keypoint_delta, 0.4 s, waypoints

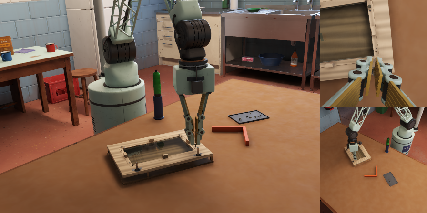R 90 489 1004, 0 100 -4, 99 0 10, 5. Base. Camera 574, -2 35 94, 100 5 0

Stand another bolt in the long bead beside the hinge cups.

R500518516504500500495500499 B500500500
